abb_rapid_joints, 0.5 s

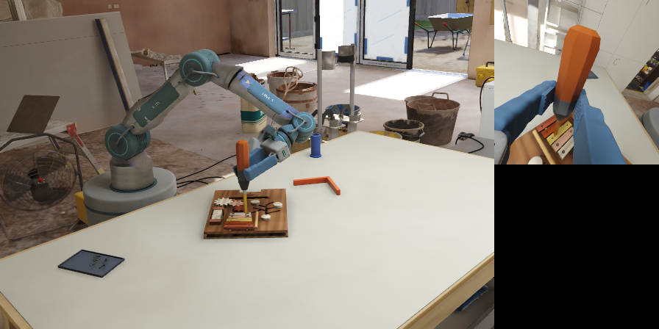R joints -25 45 79 -55 104 -46, 588 44 182, -12 -94 -33, -99 12 0, 33. Torso joints 16. Base. Camera 1688 -878 713, -71 62 -34, 67 74 -5
MoveAbsJ [-25.3,44.5,79.5,-55.3,103.5,-46.2], vmax, fine, tool0;
g_MoveTo 33.3;
Set_torso [15.8];
Set_base [0.0,0.0,0.0];

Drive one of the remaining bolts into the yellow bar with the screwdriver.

MoveAbsJ [-25.5,45.4,78.2,-55.3,103.9,-46.3], vmax, fine, tool0;
g_MoveTo 19.5;
